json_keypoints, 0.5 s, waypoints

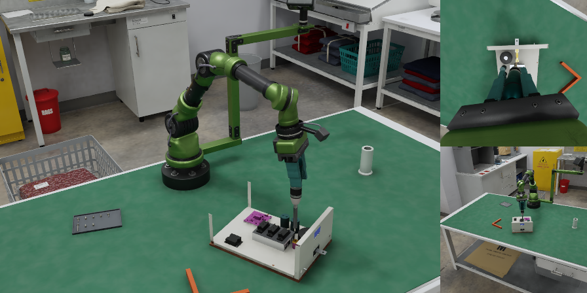R 524 97 236, 14 12 -98, 58 -81 -1, 31. Camera 1417 -569 905, -79 40 -46, 47 88 -4
{"arm": {"points": [507.1, 83.1, 354.2, 509.6, 117.9, 236.6, 539.1, 76.5, 236.0]}}

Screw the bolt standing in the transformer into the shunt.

{"arm": {"points": [508.5, 75.7, 356.2, 520.1, 97.9, 238.4, 531.8, 81.5, 238.2]}}
